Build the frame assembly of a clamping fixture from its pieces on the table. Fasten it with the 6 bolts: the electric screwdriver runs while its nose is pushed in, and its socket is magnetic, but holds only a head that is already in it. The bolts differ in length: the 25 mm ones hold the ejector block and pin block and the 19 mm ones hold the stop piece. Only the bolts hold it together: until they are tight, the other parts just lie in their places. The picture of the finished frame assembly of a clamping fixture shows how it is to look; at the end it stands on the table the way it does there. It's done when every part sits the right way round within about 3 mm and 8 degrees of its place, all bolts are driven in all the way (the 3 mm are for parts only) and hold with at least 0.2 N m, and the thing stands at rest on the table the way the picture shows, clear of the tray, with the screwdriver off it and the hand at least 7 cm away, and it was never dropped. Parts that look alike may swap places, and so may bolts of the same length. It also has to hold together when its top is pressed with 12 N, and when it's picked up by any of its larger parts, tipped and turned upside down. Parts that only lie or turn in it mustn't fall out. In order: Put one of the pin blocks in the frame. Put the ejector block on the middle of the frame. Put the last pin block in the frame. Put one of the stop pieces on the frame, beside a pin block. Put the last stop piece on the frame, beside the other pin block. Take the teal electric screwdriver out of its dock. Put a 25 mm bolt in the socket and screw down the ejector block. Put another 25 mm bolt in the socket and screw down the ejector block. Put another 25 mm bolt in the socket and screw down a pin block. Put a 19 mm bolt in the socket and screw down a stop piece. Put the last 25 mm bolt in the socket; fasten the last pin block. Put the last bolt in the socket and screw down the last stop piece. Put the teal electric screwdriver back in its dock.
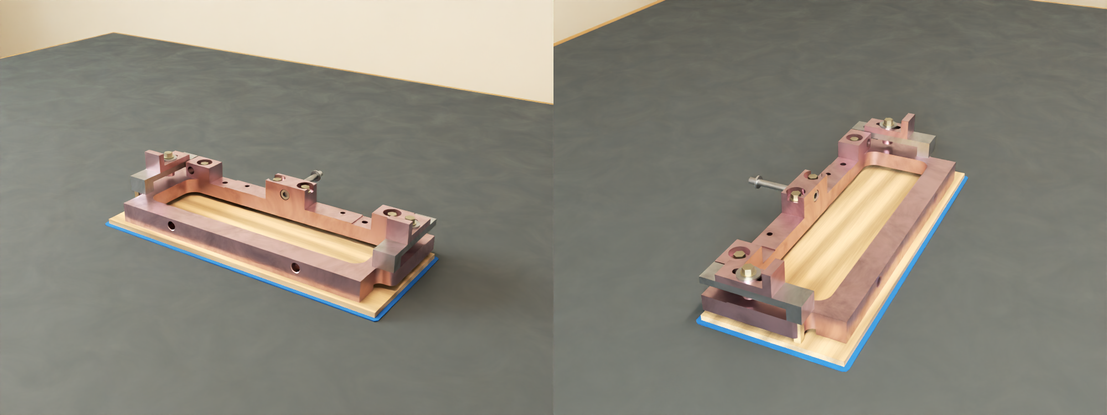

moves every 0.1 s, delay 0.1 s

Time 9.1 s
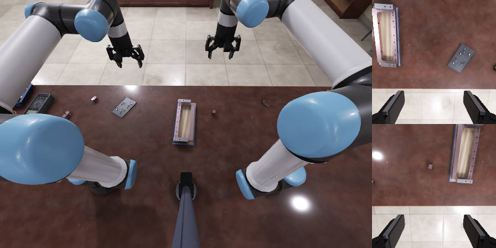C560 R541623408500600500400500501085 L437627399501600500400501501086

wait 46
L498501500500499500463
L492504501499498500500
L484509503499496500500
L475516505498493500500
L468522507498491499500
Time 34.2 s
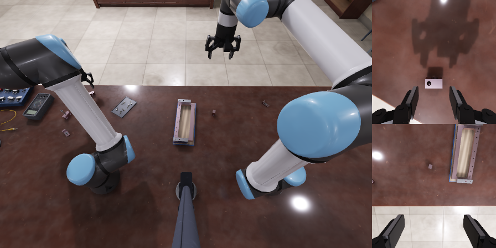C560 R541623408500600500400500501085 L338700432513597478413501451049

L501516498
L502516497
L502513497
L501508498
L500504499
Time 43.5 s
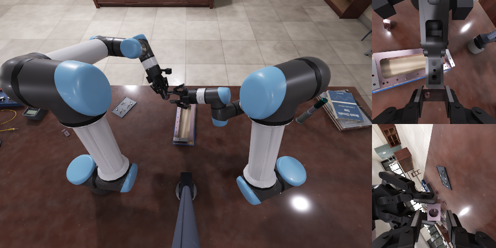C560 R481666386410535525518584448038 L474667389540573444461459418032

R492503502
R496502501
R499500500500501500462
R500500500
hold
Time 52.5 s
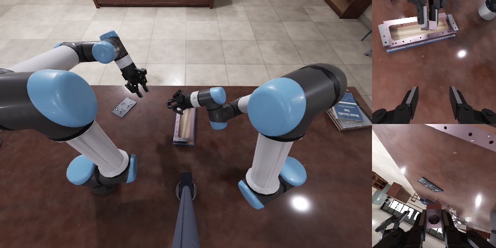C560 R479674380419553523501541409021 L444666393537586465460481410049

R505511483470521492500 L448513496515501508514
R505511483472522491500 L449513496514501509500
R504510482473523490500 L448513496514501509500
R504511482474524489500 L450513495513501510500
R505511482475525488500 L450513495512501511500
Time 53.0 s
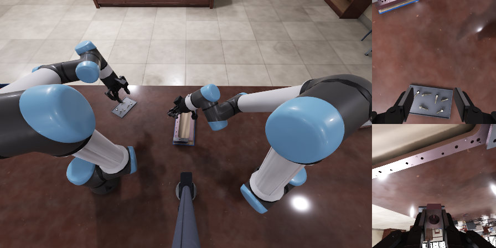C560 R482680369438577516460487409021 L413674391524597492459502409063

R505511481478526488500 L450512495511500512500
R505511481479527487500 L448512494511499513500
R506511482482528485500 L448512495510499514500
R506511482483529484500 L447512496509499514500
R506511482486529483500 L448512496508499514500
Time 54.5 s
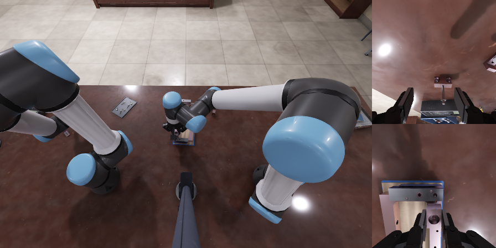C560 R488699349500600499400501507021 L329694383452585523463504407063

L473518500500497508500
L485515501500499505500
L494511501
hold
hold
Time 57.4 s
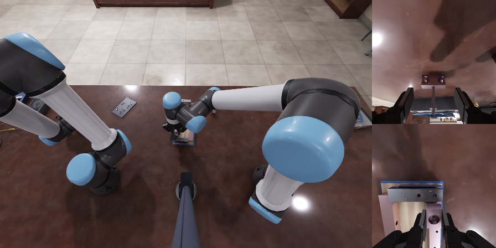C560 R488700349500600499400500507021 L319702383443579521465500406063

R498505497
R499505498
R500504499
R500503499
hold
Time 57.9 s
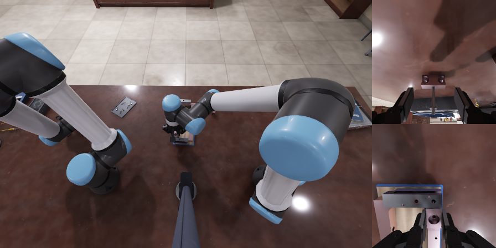C560 R487702348500600499400500507021 L319702383443579521465500406063

hold
R500501500500500500514
R500501500500500500511
hold
hold
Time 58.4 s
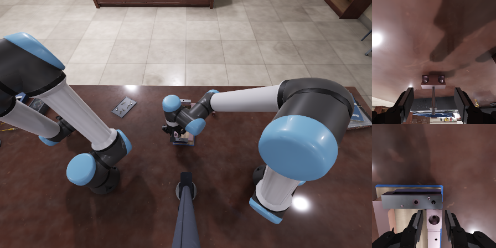C560 R487703348500600499400500507035 L319702383443579521465500406063

hold
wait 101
L499501501
L498503501
L495506502
L492510503
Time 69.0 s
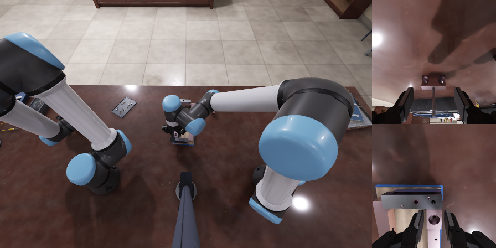C560 R487703348500600499400500507032 L319702383443579521465500406063

L491512504501499500500
L491512504
L492510503
L494508502
L497503501
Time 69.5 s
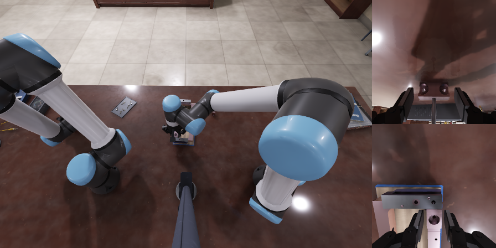C560 R487703348500600499400500507032 L314708385443579521466501406063

L499501500500500500460
L500500500500500500460
L500500500500500500460
L500501500500500500490
L500501500500500500490
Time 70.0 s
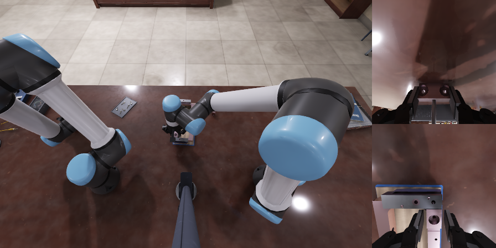C560 R487703348500600499400500507032 L314709385443579521466501406046

L500501500500500500490
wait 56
R500498500 L501498500
R500494500 L502494500500500499500
R501489501 L506488500501501498500
R503484502499498501500 L515483499503502496500
R508482505498495503500 L527482499504502494500
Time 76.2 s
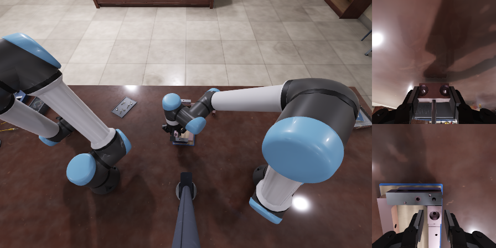C560 R487699348500600499400500506032 L316706385444580523465503406046

R517484510497490505500 L539485499505503491500
R528488514496485508500 L547488499506504488500
R538491520496480512500 L552489499507504486500
R543495523497477514500 L554491499506504485500
R543498523500476516500 L553492498505504484500
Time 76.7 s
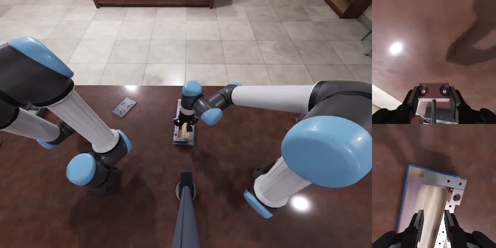C560 R501692355486599492403484480032 L339698384462586535462520410046

R544499524504476517506 L554494497505503484500
R545499524508477518500 L555496496504503483500
R544498524512478518500 L555497496503503483500
R544498523516479517500 L554497496501503483500
R545497523519480516500 L555496496500503483500
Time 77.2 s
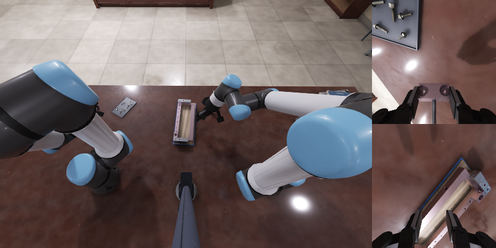C560 R525691368457590493430462439038 L368696383489590543466537414046

R545498525523480515500 L556495496499502483500
R544499525525482512500 L557495497499502483500
R541500524527485510500 L556496497498502483500
R534503521525488507500 L555497497497502483500
R526508517521491505500 L556498497495502483500
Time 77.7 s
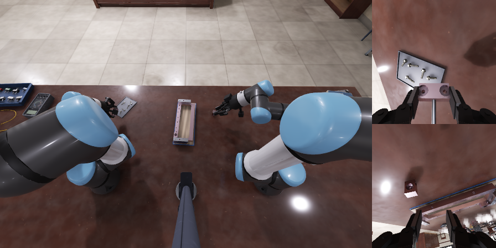C560 R548690381436576513463484408038 L398694381518590541475544414046

R515511511513494502500 L555498497494502483500
R506512506507497501500 L556497497494501483500
R500509503 L554497497494501484500
L554497497492501484500
R499501500 L554498498491501484500
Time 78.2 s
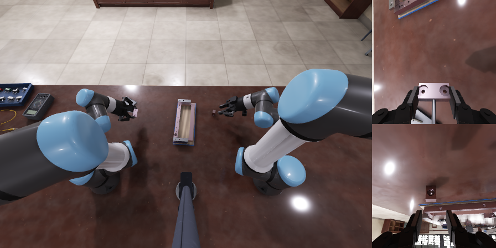C560 R554695386432570520471499404038 L428692379543585530486540409046

L554498497491501485500
L555499497490501485500
L554499498489501485500
L554500498488501486500
L555501498487501487500
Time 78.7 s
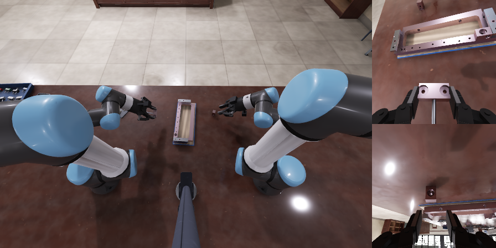C560 R554695385432570521470499405038 L457692377564575514493524403046

L553503498487501487500
L549505498488501488500
L541508498489501490500
L530512499492501493500
L518513499495500496500
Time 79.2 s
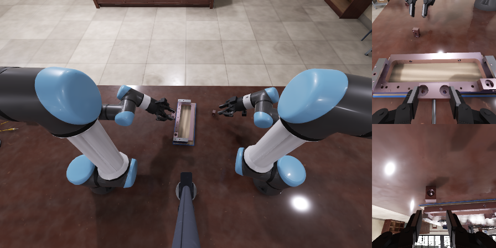C560 R554695385432571521470499405038 L483694375577563496493503400046

L508512499
L502509499
L500504500500500499500
hold
hold
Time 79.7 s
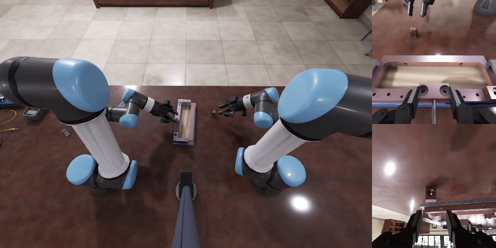C560 R554695385432570521470499405038 L486699375579561495493500400046

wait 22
L501501500
L501503501
L502505501
L502506501
L502506500
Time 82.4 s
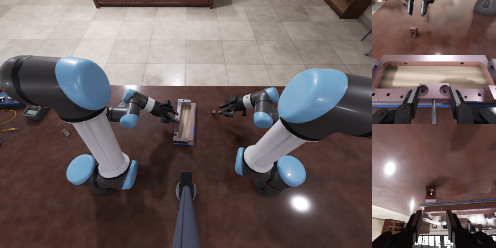C560 R554695385432570521470499405038 L486700375579561494493500400046

L501506500
L500504500
L500502500
L500501500
L500501500500500500514
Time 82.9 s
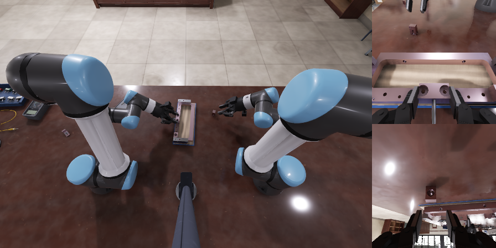C560 R554695385432570521470499404038 L487703375579561495493500400046

L500500500500500500511
hold
L500500500
hold
hold
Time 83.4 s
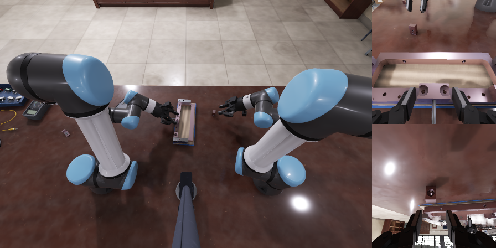C560 R554695385432570521470499404038 L487703375579561495493500400057

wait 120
R500505502
R499510503500499500500
R497516505501498500500
R494520506501498500500
R491519505
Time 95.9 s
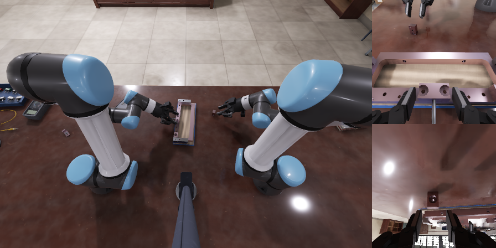C560 R553700387432570520472500404038 L487703375579561495493500400057

R489516504
R490511503
R493507502
R497503501
R499501500500500501462
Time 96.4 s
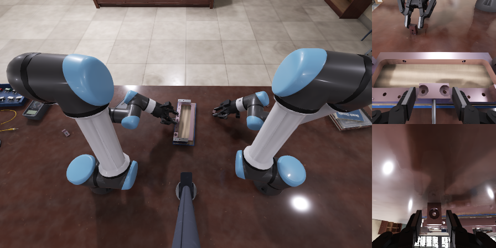C560 R548707389432571519473500404038 L487703375579561495493500400057

hold
hold
R500500500
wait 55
R500496500500499499500 L498498500
R499491500 L495494501
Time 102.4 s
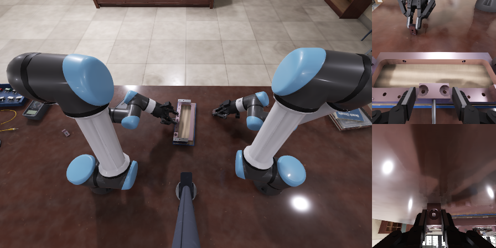C560 R548707389431570519473499404021 L487703375579561494493500400057

R495483501502496496500 L490489501501500500500
R490477501505492492500 L484486500502500501500
R484474502508487487500 L475486498504500503500
R479474503510482483500 L467488497507500505500
R474476504512479480500 L458492495509501507500
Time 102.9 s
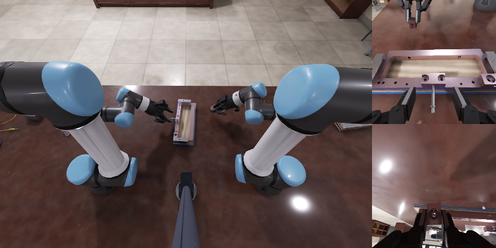C560 R542696390439578516489511401021 L478696375578563498494505400057

R472481504513478478500 L451495493511501509500
R471485504515477478500 L448497493512502510500
R471488505515477478500 L447498494511502511500
R471493505515477479500 L449499494509502512500
R470495505516477480500 L449499494509502512500
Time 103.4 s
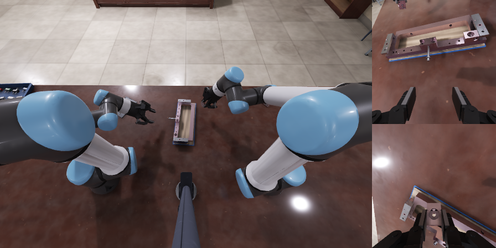C560 R529688392465592517534529411021 L454694372569572510490523403057

R470496505517478480500 L448498494508503512500
R469496506517478480500 L447498494507503513480
R469498507517477479500 L446498494506504513500
R469500507518478479500 L446498494505504513500
R468504507519478479500 L446498495504504513500
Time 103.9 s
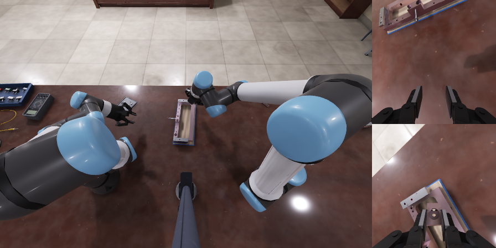C560 R511686395492592538582527449021 L423693369552583520479535409037

R467508507519479480500 L446499495504504513500
R468514507519481481500 L445499495503505513500
R471519506517483483500 L447498495501505512500
R477524504514487487500 L447498495500505512500
R484525502510492491500 L446498494500505512500
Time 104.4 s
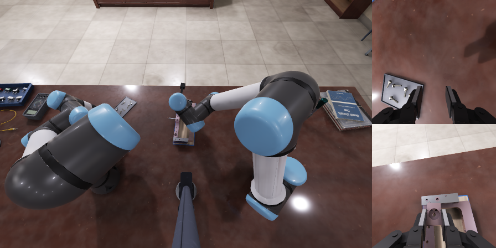C560 R494692399504576565599505488021 L394692366534591522464535414037

R492520502506496496500 L447498494499505511500
R497514502 L446497494498505511500
R500507501 L447497494498505511500
L448497493497506511500
L447497493496506510500
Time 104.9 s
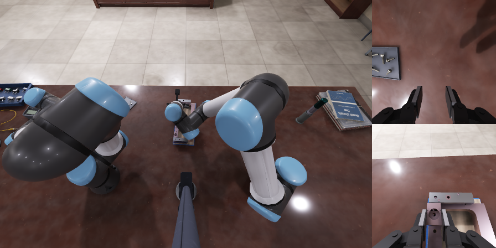C560 R490699399505571570600500493021 L366691363519596519450526417037

L446497493495506509500
L447497493495506508500
L448498494494505508500
L450499494494505508500
L452501493494505507500
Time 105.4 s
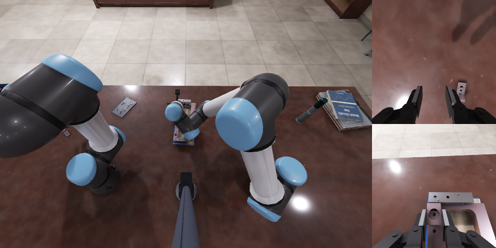C560 R490699399505571570600500493021 L338690359506599508439510422037

L462506494495504505500
L471511496496503503500
L483513498497502502500
L493512499
L498507500
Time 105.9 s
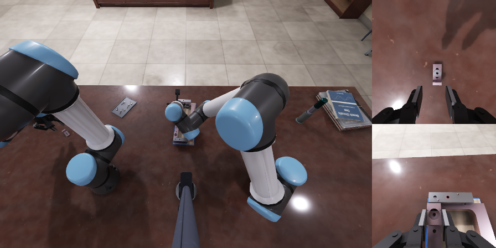C560 R490699399505571570600500493021 L322694356501600501433501425037

L500503500500500501500
L500500500
hold
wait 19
R500501500
R500502501
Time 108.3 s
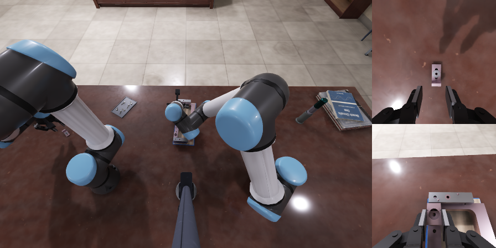C560 R490699399505571570600500493021 L322695356500600501433501425037

R500503502
R501505503
R501506503
R500506502
R500504500
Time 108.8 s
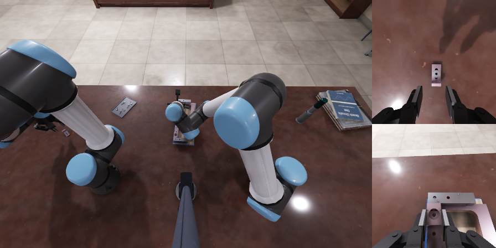C560 R491701401505571570600500493021 L322695356500600501433501425037

R500502500
R500501500
hold
R500501500500500500514
R500500500500500500511
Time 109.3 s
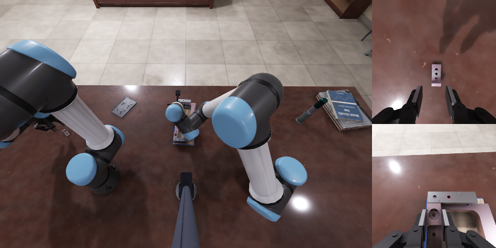C560 R491703401505571570600500493021 L322695356500600501433501425037

R500500500
hold
hold
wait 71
L499501500
L498506500
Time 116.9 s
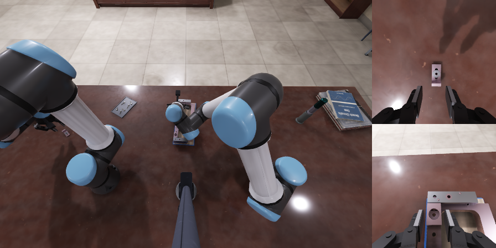C560 R491703401505571570600500493033 L322695356500600501433501425037

L497512501500501500500
L495519501
L495524501
L497524500
L499520500
